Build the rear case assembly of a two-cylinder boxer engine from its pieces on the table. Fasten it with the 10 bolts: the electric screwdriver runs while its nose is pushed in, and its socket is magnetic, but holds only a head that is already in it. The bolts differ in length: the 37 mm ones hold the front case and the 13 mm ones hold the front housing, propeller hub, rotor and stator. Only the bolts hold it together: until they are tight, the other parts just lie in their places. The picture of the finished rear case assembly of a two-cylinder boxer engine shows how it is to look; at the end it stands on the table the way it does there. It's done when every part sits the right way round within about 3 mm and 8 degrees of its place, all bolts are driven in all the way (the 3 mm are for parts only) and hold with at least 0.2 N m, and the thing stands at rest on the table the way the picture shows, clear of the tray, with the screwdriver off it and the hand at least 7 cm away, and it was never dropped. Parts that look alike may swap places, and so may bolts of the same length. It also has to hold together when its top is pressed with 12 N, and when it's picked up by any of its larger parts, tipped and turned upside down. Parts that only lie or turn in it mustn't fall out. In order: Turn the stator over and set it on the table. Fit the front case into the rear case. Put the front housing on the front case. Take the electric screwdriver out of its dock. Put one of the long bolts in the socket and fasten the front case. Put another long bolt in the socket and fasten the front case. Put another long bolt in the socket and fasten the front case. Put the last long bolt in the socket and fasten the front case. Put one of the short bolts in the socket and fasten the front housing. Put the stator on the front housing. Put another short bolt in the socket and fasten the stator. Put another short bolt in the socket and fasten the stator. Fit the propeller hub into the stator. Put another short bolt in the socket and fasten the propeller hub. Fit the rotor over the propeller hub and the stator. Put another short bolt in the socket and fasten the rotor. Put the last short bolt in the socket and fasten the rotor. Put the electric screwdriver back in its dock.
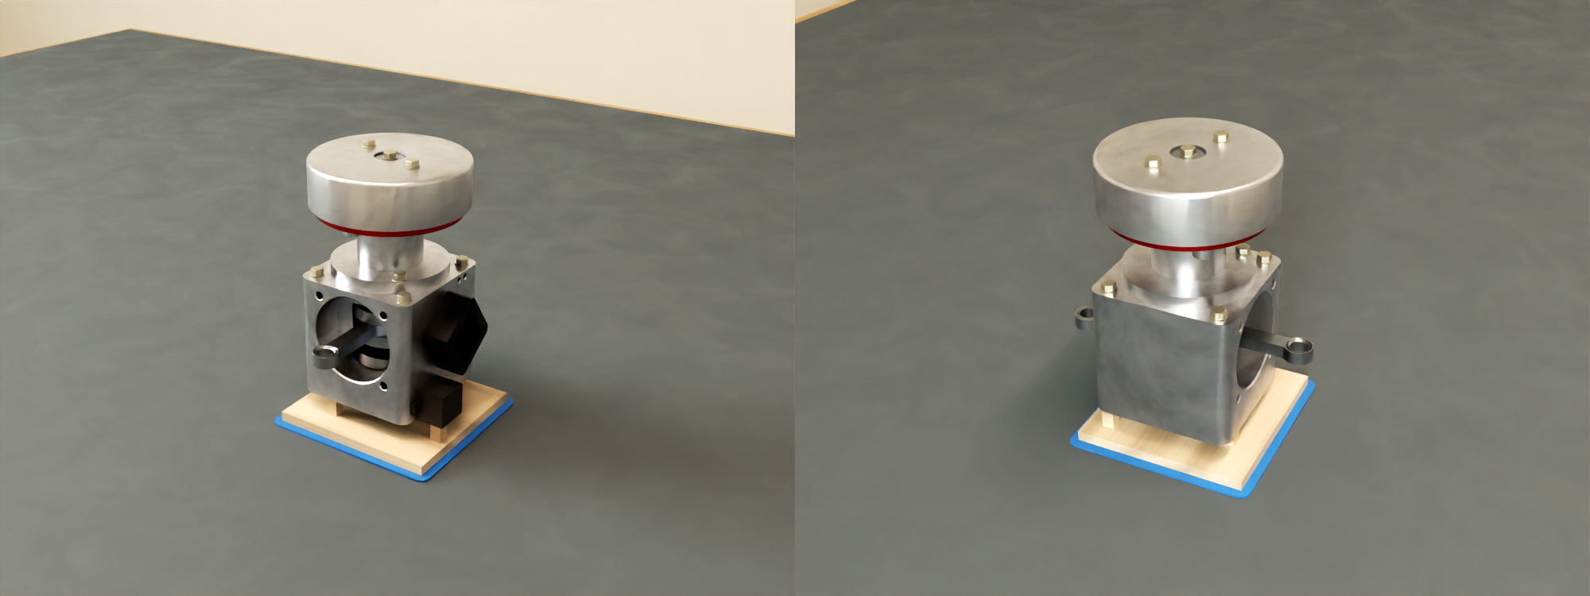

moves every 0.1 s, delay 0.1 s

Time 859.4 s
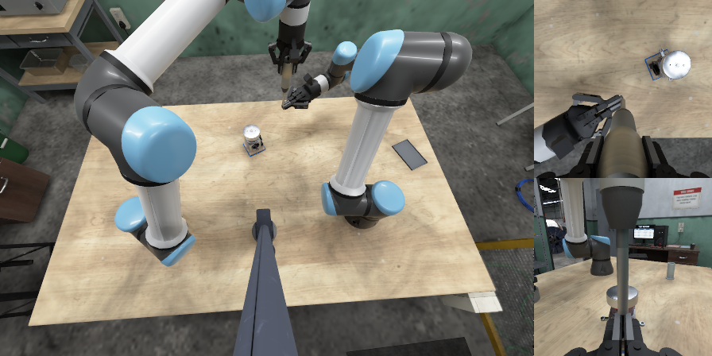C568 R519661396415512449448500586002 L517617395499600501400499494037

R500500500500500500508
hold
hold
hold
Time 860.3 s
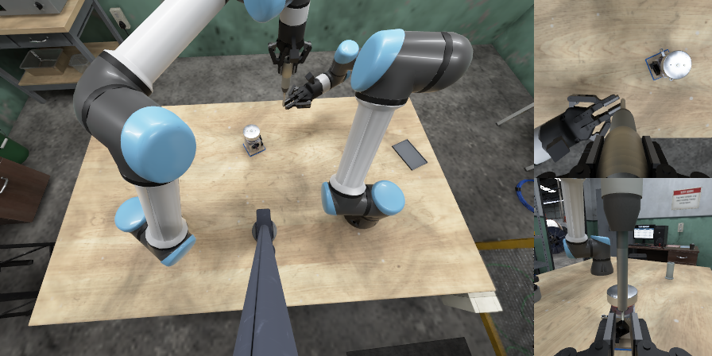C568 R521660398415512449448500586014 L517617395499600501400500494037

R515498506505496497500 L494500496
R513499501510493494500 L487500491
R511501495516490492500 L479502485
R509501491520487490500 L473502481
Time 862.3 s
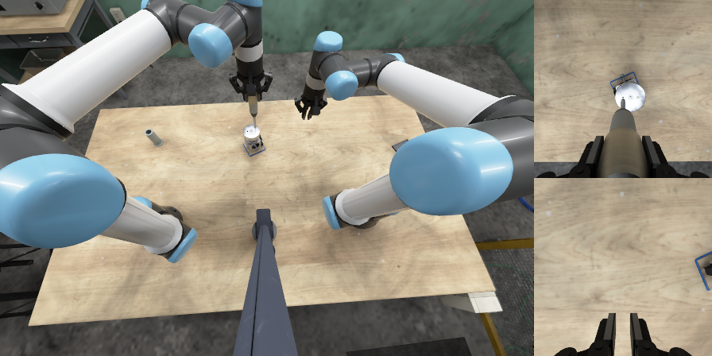C568 R541662383497600496400497497014 L487626374499600501400500494037

hold
hold
hold
hold
R500500500
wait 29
L500501500
L500503500
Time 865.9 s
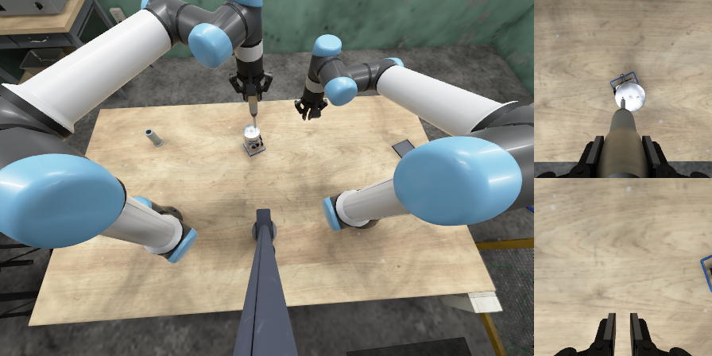C568 R542662383499600499400499494014 L487626374499600501400500494037

L500504499
L500504499
L501503500
L501502500
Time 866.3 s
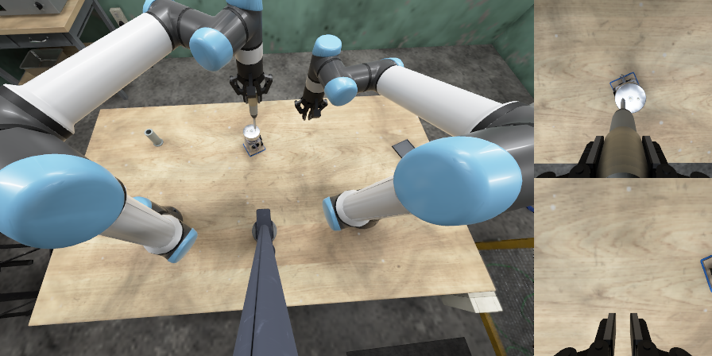C568 R542662383499600499400499494014 L487628374499600501400499494037

L500501500
L500501500
L500502500
L500503500
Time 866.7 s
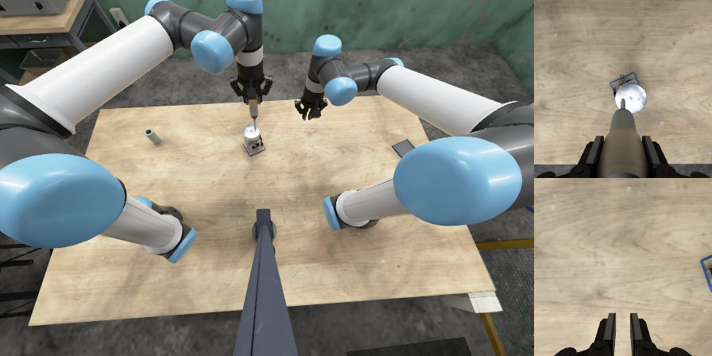C568 R542662383499600499400499494014 L487630374499600501400500494037

L500499500
hold
hold
hold
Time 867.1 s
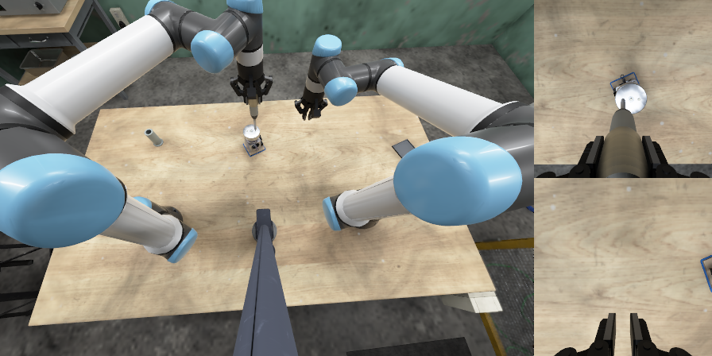C568 R542662383499600499400499494014 L487630374499600501400499494037

hold
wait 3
L500497500
hold
hold
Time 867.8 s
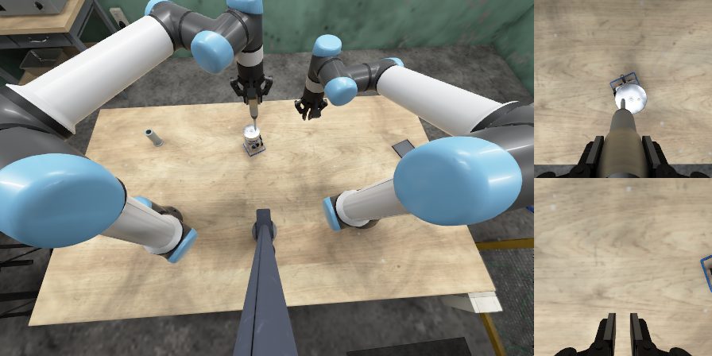C568 R542662383499600499400499494014 L487629374499600501400499494037

L499499501
hold
L500500500
L500502500
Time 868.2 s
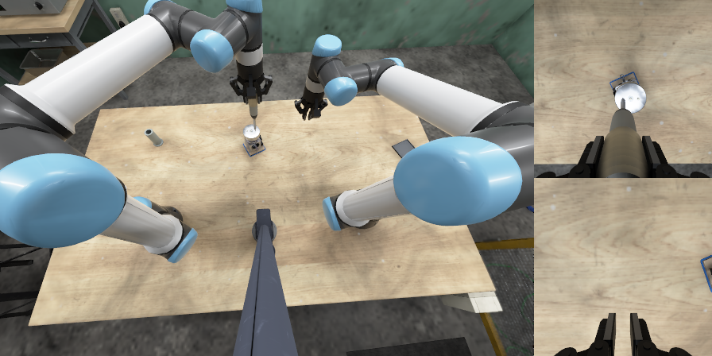C568 R542662383499600499400499494014 L487629374499600501400500494037

L500504500
L500505500
L500504500
L500504500
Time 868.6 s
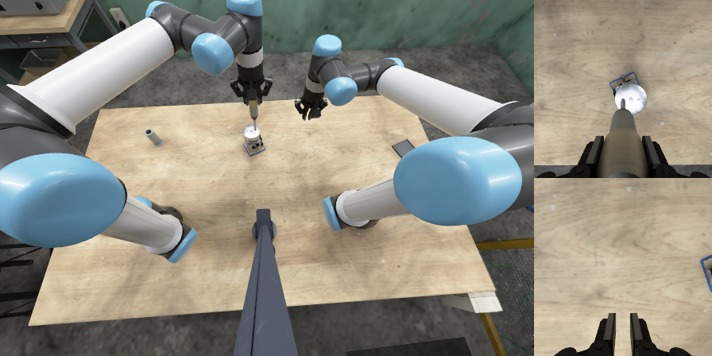C568 R542662383499600499400499494014 L487631374499600501400500494037

L500503500
L500499500
hold
hold
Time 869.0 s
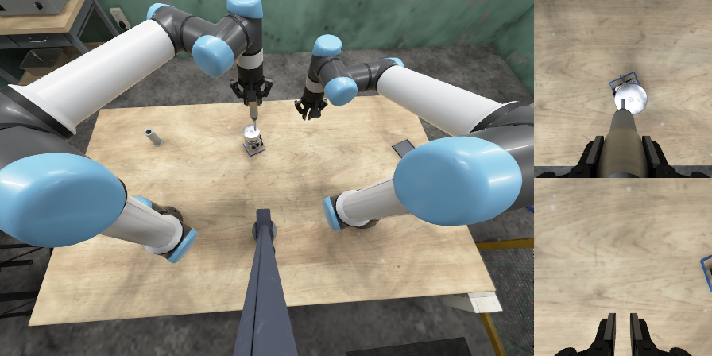C568 R542662383499600499400499494014 L487631374499600501400499494037

hold
hold
hold
hold
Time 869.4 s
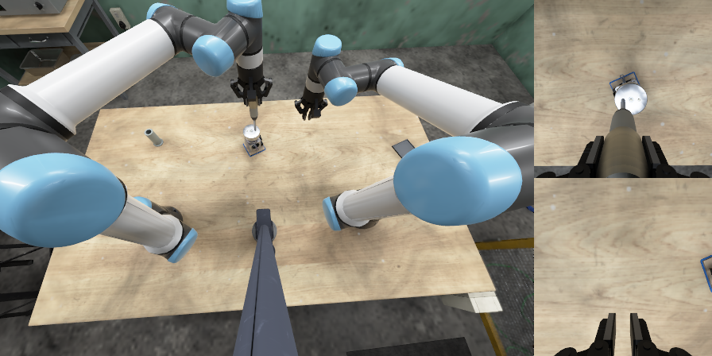C568 R542662383499600499400499494014 L487632374499600501400500494037

L500500500
L500502500
L500503500
L500505500
L500505499
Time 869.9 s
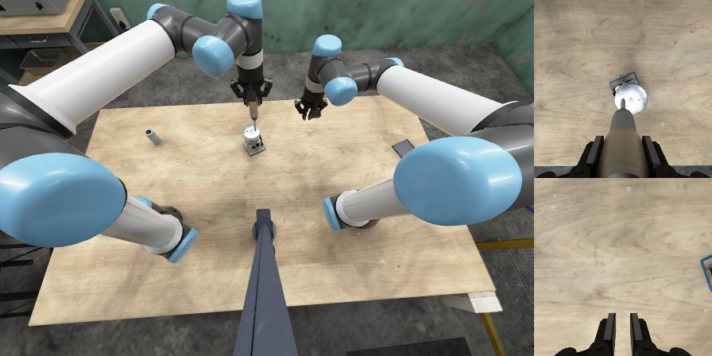C568 R542662383499600499400499494014 L487632374499600501400499494037

L500506500
L500505500
hold
hold
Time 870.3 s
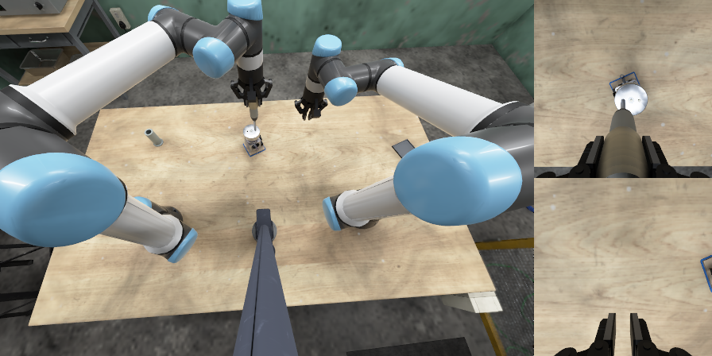C568 R542662383499600499400499494014 L487633374499600501400499494037

L500505500
hold
hold
hold
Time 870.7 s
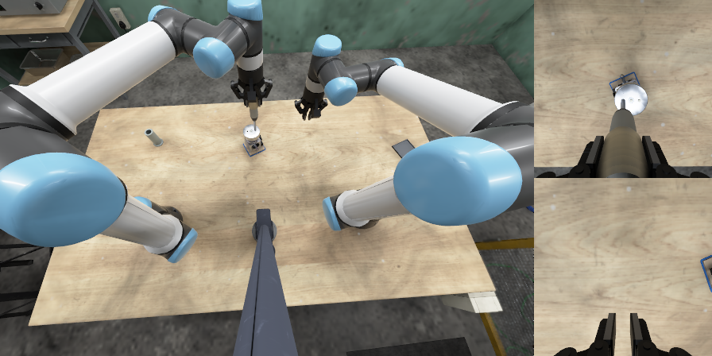C568 R542662383499600499400499494014 L487633374499600501400499494037

L500505500
hold
hold
hold
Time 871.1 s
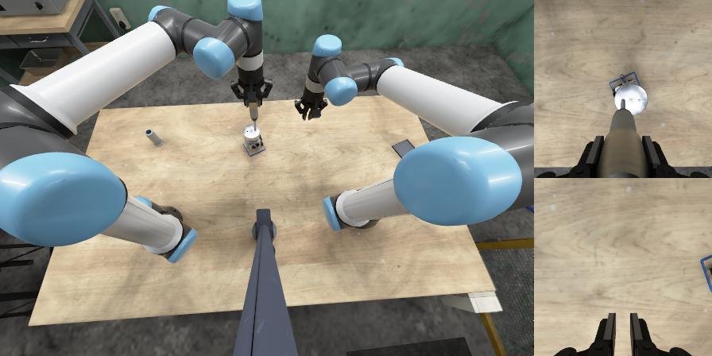C568 R542662383499600499400499494014 L487633374499600501400499494037

hold
hold
hold
hold
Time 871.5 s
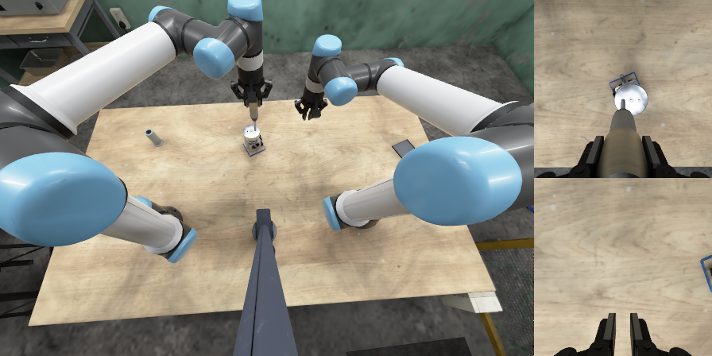C568 R542662383499600499400499494014 L487633374499600501400499494037

hold
hold
hold
hold
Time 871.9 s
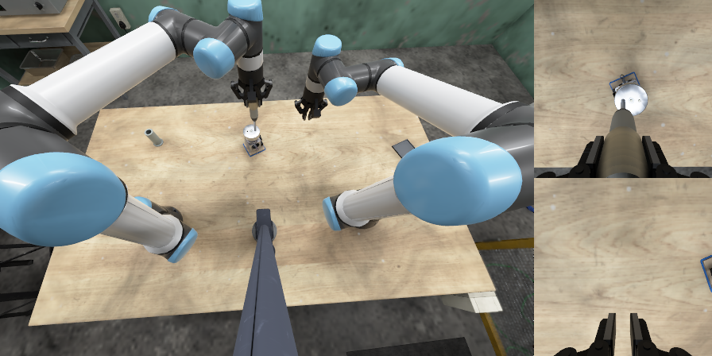C568 R542662383499600499400499494014 L487633374499600501400499494037

hold
L500504500
hold
L500504500
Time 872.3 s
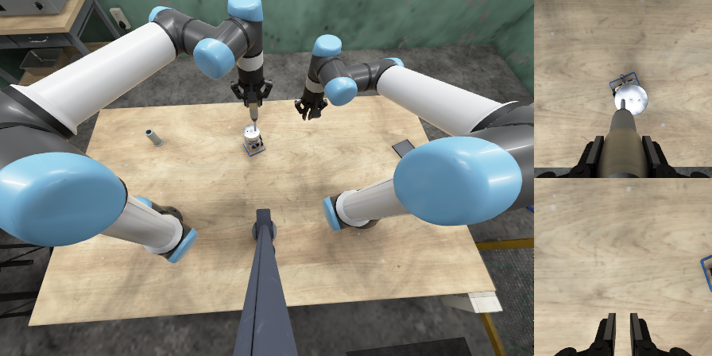C568 R542662383499600499400499494014 L487633374499600501400499494037

hold
hold
L500504500
hold
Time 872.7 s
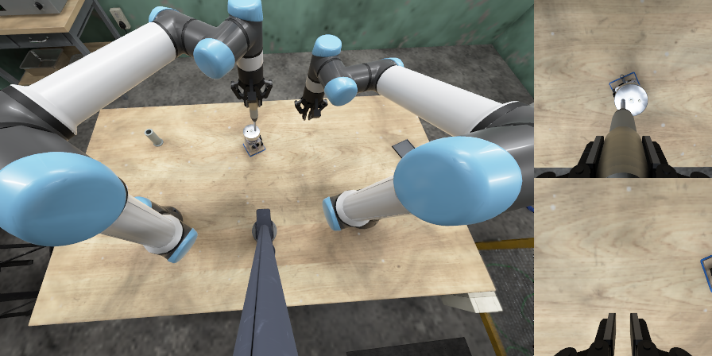C568 R542662383499600499400499494014 L487633374499600501400499494037

L500504500
hold
L500504500
hold
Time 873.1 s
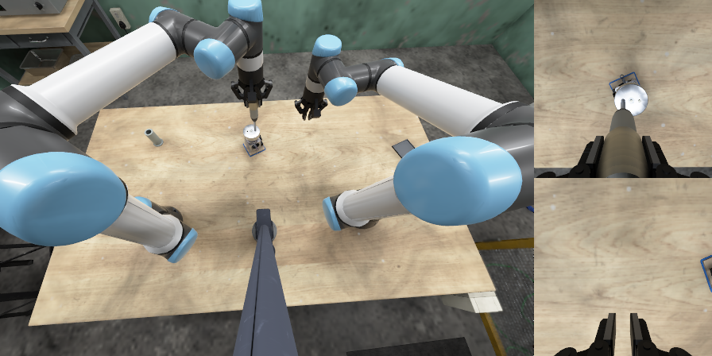C568 R542662383499600499400499494014 L487634374499600501400499494037

L500504500
hold
hold
L500504499
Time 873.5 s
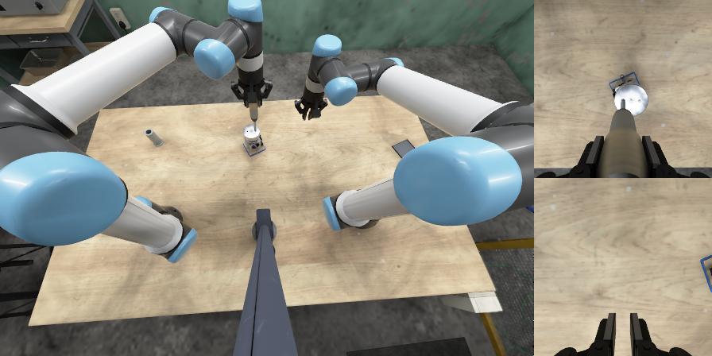C568 R542662383499600499400499494014 L487634374499600501400499494037

hold
L500504500
hold
hold
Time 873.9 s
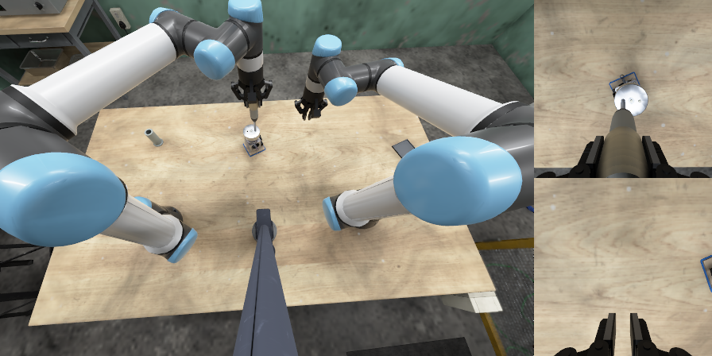C568 R542662383499600499400499494014 L487634374499600501400499494037

hold
hold
hold
hold
hold
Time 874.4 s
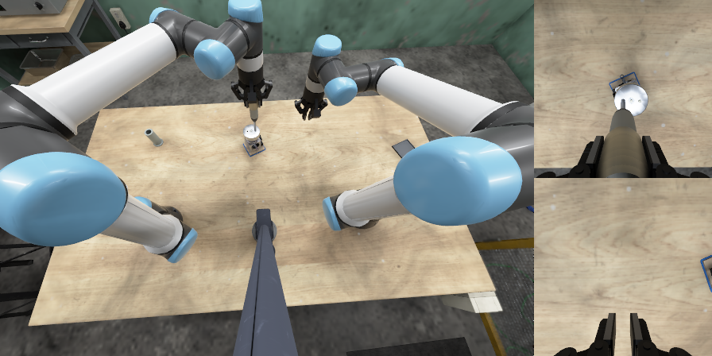C568 R542662383499600499400499494014 L487634374499600501400499494037

hold
hold
hold
hold
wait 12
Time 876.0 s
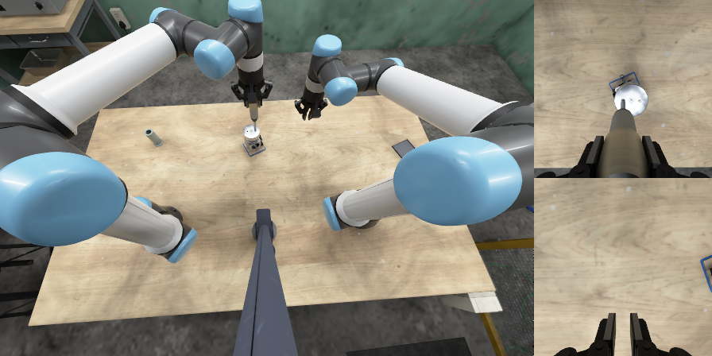C568 R542662383499600499400499494014 L487634374499600501400499494037

hold
hold
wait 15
L500501500
L500497500
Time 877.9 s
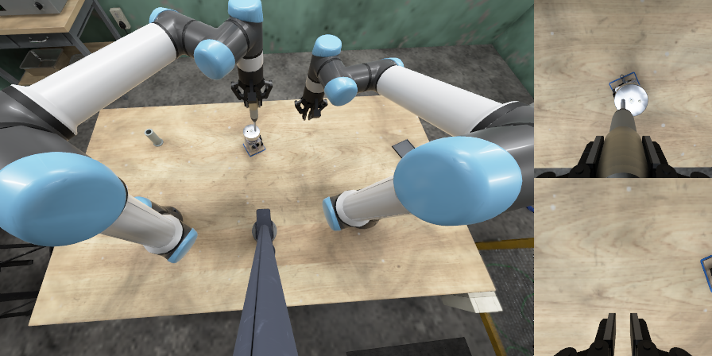C568 R542662383499600499400499494014 L487634374499600501400499494037

L498491499
L495485499
L485481500
L476484502
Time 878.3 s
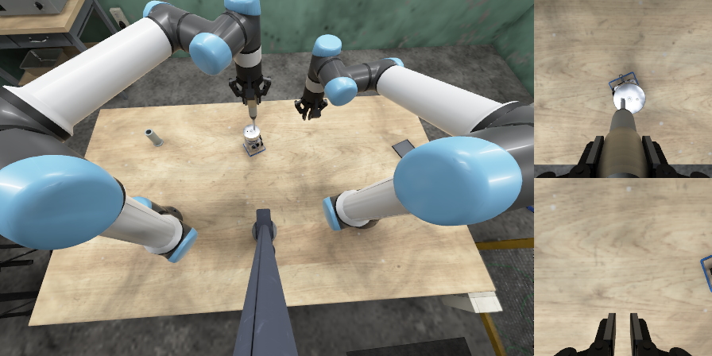C568 R542662383499600499400499494014 L485629374500600502400500494037

L466489502
L458493501
L455495502
L455496503
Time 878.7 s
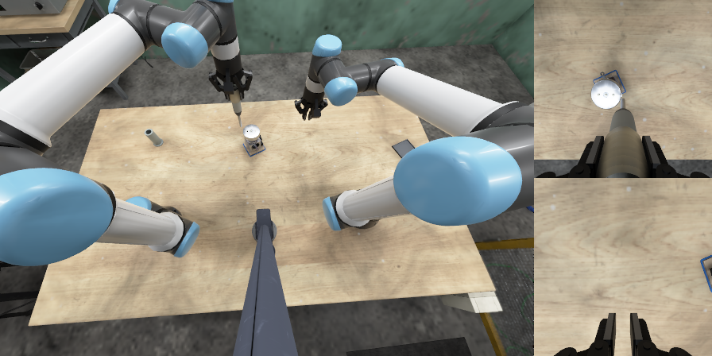C568 R542662383499600499400499494014 L469625375500600501400500494037

L454496503
L454497502
L453498502
L454498502
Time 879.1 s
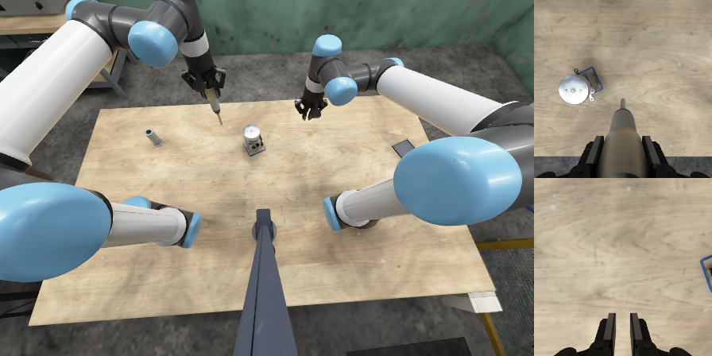C568 R542662383499600499400499494014 L449624376500600501400500494037

L455498502
L454499502
L454499502
L454498502
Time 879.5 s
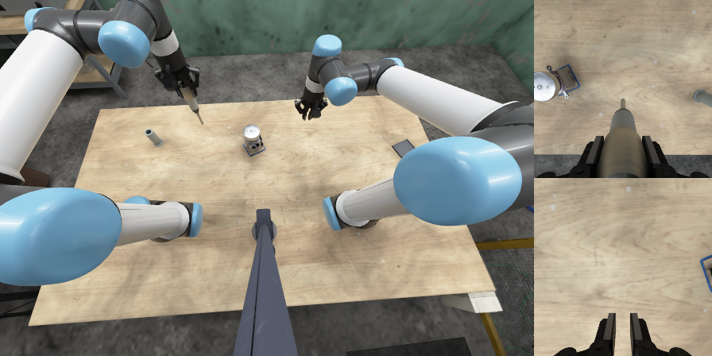C568 R542662383499600499400499494014 L429624377500600501400500494037

L454498502
L453499502
L453499503
L454500503
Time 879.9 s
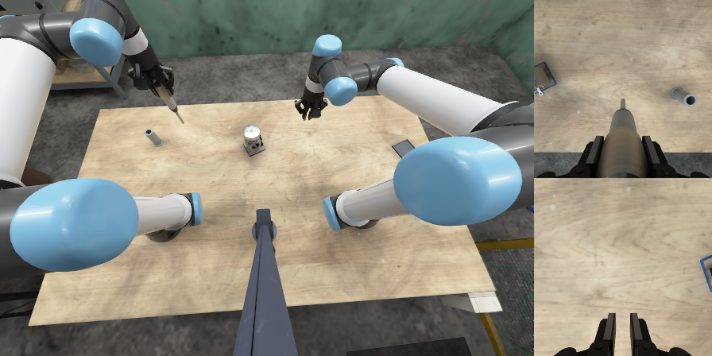C568 R542662383499600499400499494014 L408624378500600501400500494037

L455502502
L456505502
L456509502
L456512503
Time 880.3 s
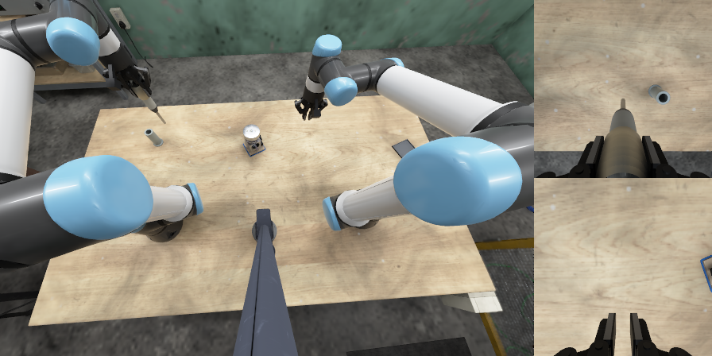C568 R542662383499600499400499494014 L388626379500600501400500494037

L457513503
L459513502
L464514502
L472515503
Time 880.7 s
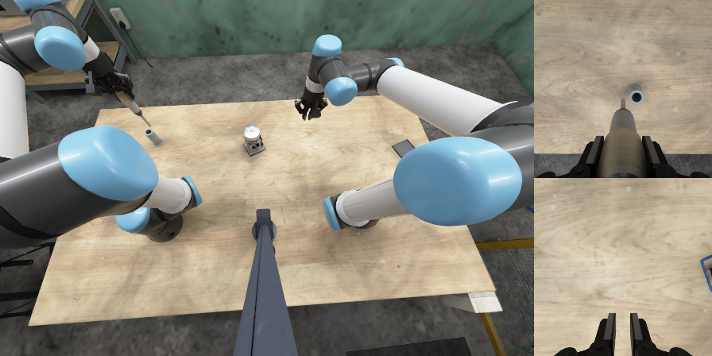C568 R542662383499600499400499494014 L370632379500600501400500494037

L483512502
L492509501
L498504501
hold
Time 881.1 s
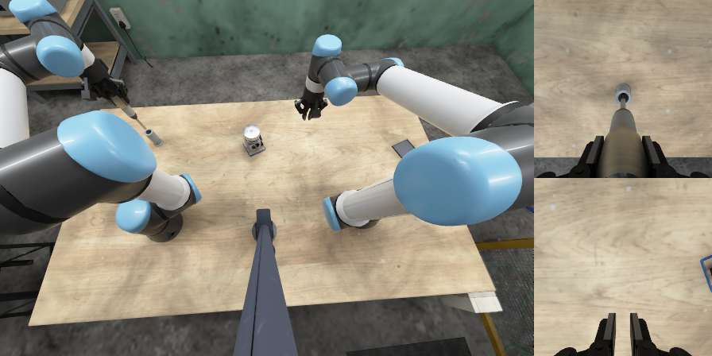C568 R542662383499600499400499494014 L363637380500600501400500494037

hold
hold
L500499500
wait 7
L500502500
L500506500
L500514499
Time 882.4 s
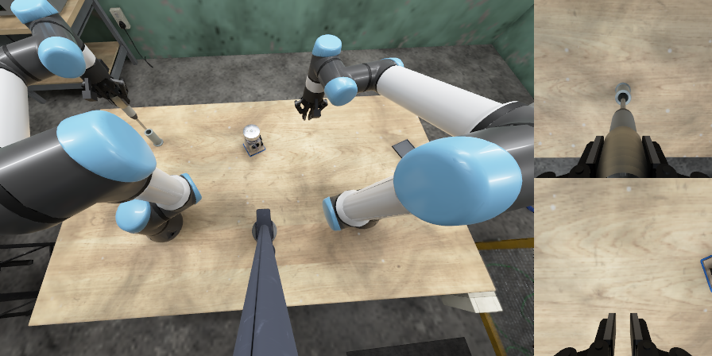C568 R542662383499600499400499494014 L363638380499600501400500494037

L500521500
L499528500
L499531500
L500529500
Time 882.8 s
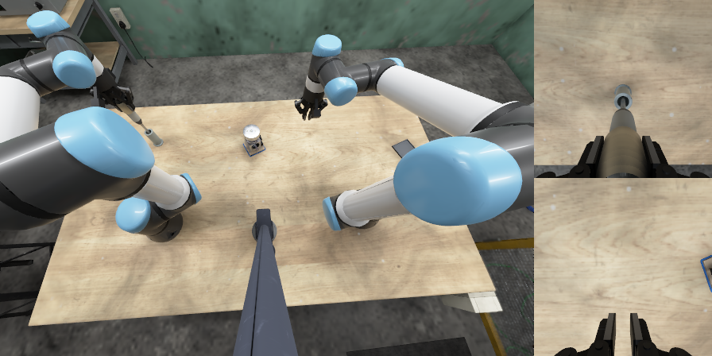C568 R542662383499600499400499494014 L363647380500600501400500494037

L501526500
L501520500
L500515500
L500509500
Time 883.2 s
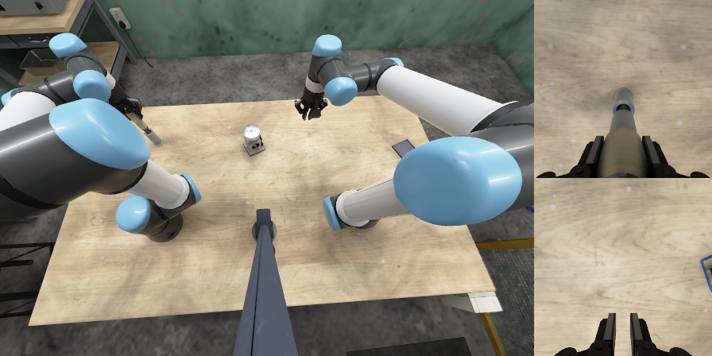C568 R542662383499600499400499494014 L363659380500600501400500494037

L500506499
hold
hold
hold
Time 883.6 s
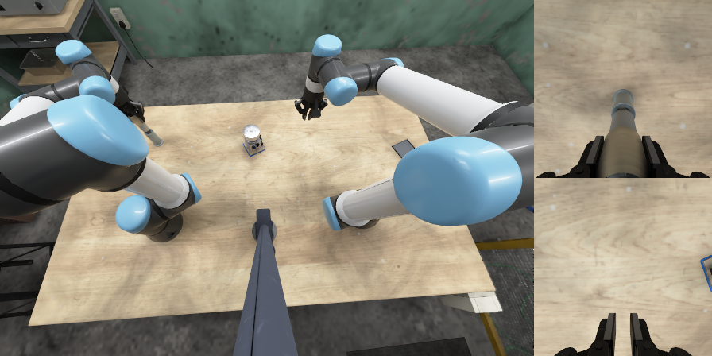C568 R542662383499600499400499494014 L363663380499600501400500494037

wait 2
L500500500
L500502500
L500504500
L500504500
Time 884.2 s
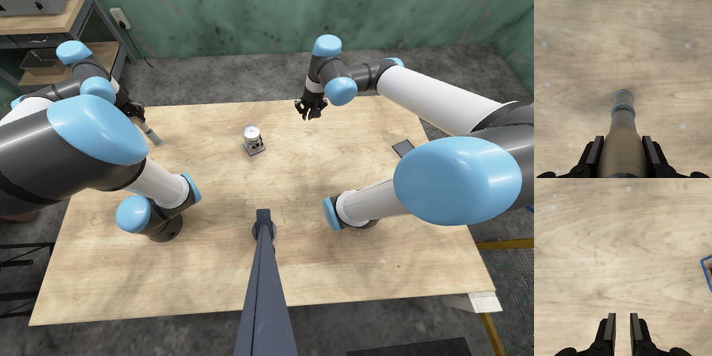C568 R542662383499600499400499494014 L363663380499600501400500494037

L500503500
L500503500
L500499500
hold
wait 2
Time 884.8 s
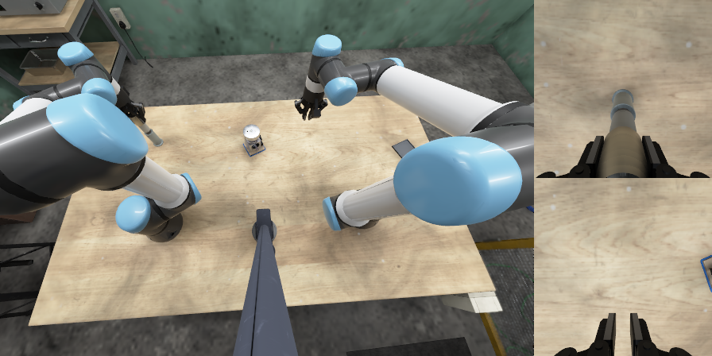C568 R542662383499600499400499494014 L363664380499600502400500494037

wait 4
L500500500500500500518
hold
hold
hold
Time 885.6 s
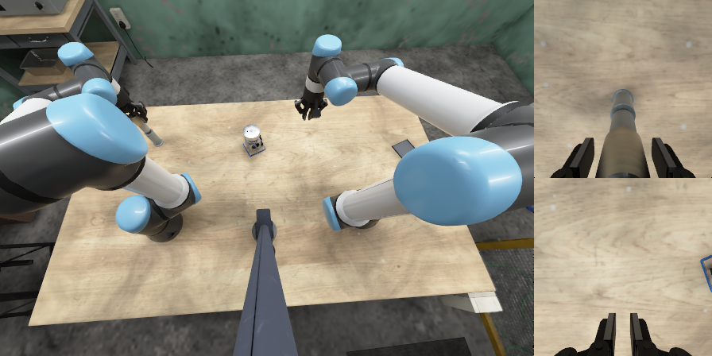C568 R542662383499600499400499494014 L363664380499600502400499494055

L500499500
L500496499
L500491499
L500485500
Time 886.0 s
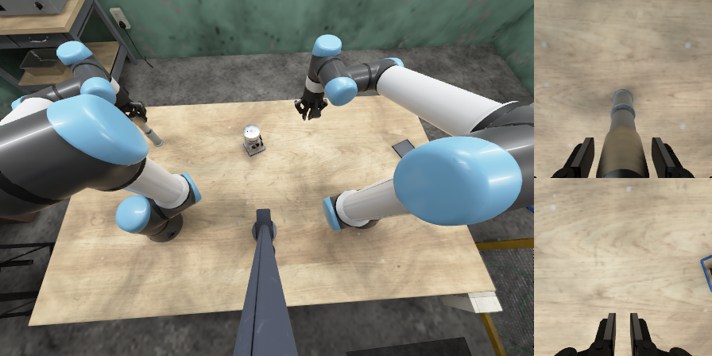C568 R542662383499600499400499494014 L363663380499600502400499494056

L500480500
L500477500
L500475500
L500473500
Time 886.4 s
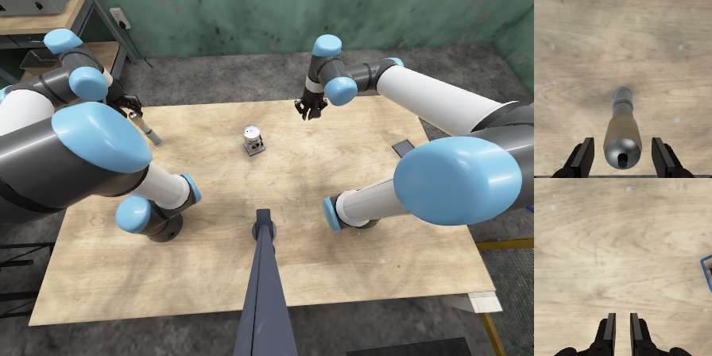C568 R542662383499600499400499494014 L363654380499600502400499494056

L501474500
L501477500
L500482500
L500488500
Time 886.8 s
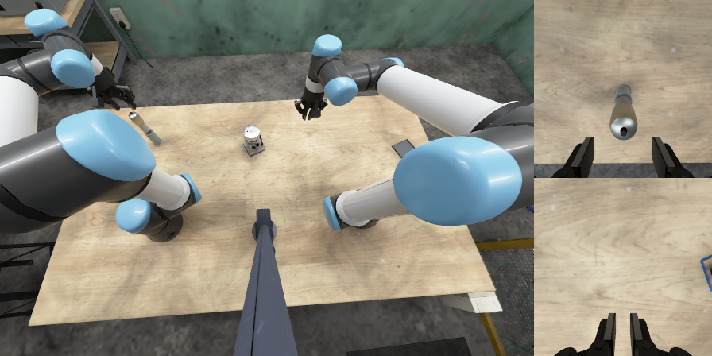C568 R542662383499600499400499494014 L363643380499600502400499494056

L500493500
hold
hold
hold
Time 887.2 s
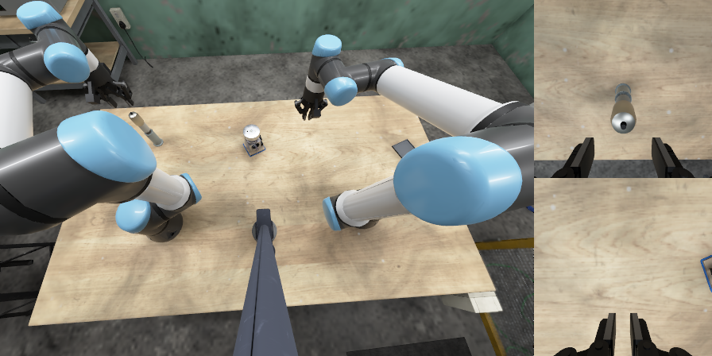C568 R542662383499600499400499494014 L363640380499600502400499494056

hold
hold
hold
hold
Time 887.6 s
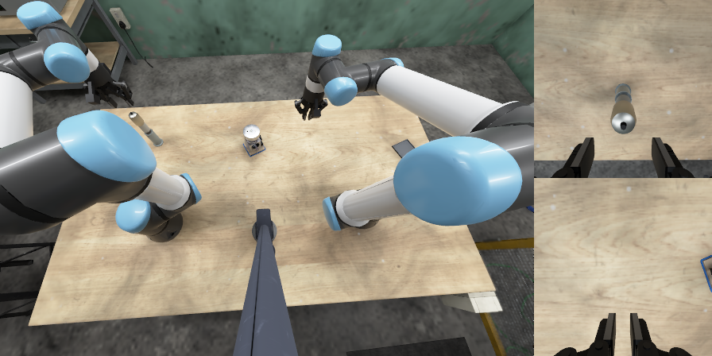C568 R542662383499600499400499494014 L363640380499600502400499494056

hold
hold
hold
hold
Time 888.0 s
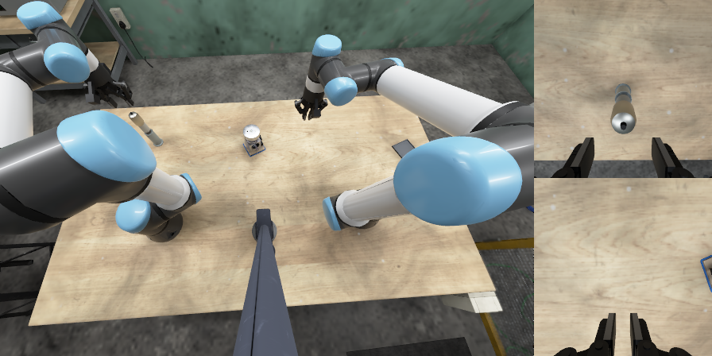C568 R542662383499600499400499494014 L363640380499600502400499494056

done
